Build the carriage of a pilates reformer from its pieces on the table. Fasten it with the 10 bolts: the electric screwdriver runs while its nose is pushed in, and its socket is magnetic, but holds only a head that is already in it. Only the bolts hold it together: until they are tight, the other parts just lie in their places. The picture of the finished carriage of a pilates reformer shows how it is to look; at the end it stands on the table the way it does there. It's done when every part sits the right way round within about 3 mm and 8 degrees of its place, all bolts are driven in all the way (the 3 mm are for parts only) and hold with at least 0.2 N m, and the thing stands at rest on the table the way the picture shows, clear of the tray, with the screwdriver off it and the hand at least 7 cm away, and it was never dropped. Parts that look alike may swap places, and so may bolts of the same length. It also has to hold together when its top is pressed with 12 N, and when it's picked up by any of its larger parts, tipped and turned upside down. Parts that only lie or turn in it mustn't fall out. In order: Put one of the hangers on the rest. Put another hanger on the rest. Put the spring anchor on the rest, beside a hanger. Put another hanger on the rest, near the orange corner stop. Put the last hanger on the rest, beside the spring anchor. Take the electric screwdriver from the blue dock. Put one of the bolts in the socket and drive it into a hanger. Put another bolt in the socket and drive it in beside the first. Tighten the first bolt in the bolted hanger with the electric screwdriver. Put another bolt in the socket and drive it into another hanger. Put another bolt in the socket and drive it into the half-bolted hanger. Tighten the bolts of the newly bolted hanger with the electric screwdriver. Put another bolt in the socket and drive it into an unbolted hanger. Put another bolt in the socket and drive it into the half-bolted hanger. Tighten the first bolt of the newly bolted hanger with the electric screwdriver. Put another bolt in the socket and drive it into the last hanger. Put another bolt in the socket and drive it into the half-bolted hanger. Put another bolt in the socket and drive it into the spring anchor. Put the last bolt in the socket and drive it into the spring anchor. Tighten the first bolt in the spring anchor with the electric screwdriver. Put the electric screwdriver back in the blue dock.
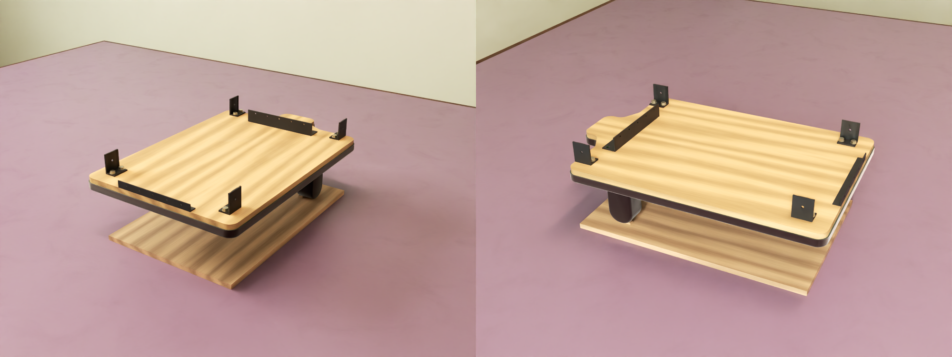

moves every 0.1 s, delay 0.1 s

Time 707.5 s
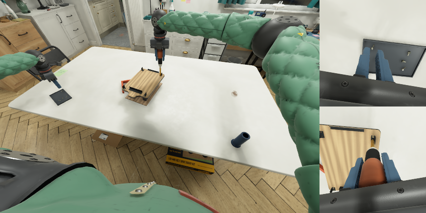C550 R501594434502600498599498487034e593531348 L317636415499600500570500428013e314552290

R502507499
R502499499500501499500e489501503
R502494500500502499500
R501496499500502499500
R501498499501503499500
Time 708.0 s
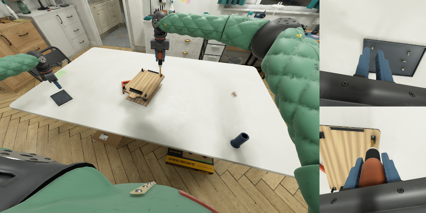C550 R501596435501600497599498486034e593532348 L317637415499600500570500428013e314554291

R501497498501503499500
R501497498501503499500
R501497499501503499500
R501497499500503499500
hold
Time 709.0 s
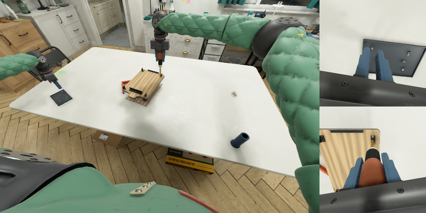C550 R501596434501600498598498479034e593532348 L317637415499600500570500428013e314553290

hold
R501502499
R501508499
R501505499
R501495500500501499500
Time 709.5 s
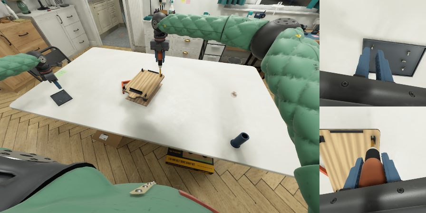C550 R501597435502600498598498479034e593533348 L317637415499600500570500428013e314553291

R501493500500502499500
R501494499501502500500
R501495498501503500500
R502496498501503500500
R501496498501503499500
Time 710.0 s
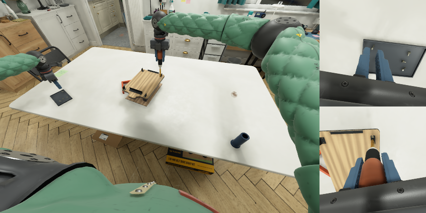C550 R501596435501600497597498475034e592532348 L317637415499600500570500428013e314553290

R501496498501504499500
hold
hold
hold
hold
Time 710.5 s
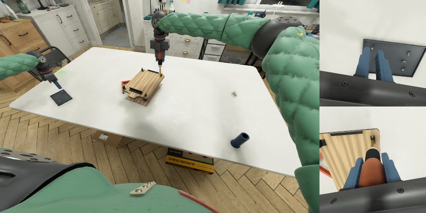C550 R501596434502600498596498471034e593531348 L317637415499600500570500428013e314553290

hold
hold
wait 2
R502500499
R502507499
R502506499500501499500
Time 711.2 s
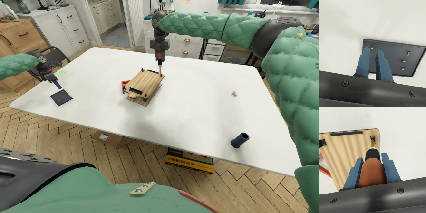C550 R501596435501600498596498471034e593532348 L317637415499600500570500428013e314553290

R501498499
R501494499500501499500
R501495499500502499500
R501495498501503499500
R501496498501503499500
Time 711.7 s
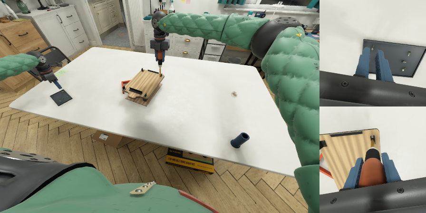C550 R501596435502600497595498469034e592532348 L317637415499600500570500428013e314554290

R502496498501503500500
R502496498500503500500
R501497499500503499500
R501497499
hold
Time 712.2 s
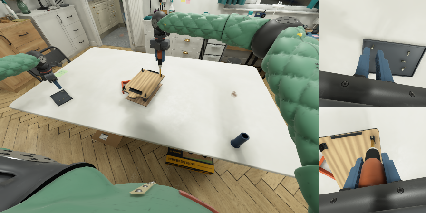C550 R501596434502600497593497464034e592532348 L317637415499600500570500428013e314553290

hold
R501497499
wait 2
R501502499
R501508499
R501505499
R501496500501501500500
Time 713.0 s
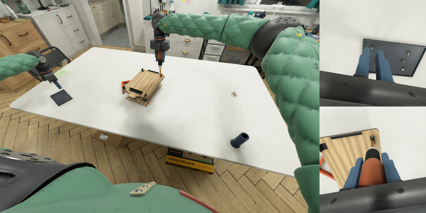C550 R501597435502600497593498464034e592532348 L317637415499600500570500428013e314553291

R501494500500503500500
R501496500501503499500
R501496499501503499500
R502496499501503500500
R502496499501503500500
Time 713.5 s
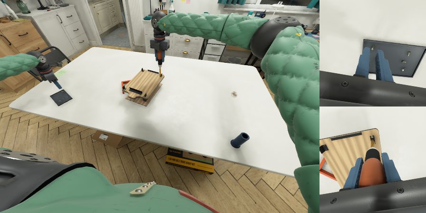C550 R501596435502600497592497460034e592532348 L317637415499600500570500428013e314553290

R502496499501504499500
hold
hold
hold
hold
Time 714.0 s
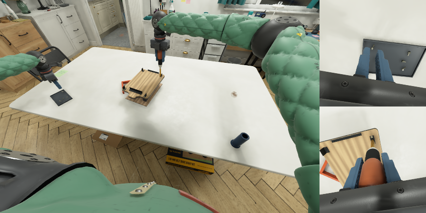C550 R501596435501600497590497456034e592531348 L317637415499600500570500428013e314553290

hold
hold
R501499499
R501505498
R501508498
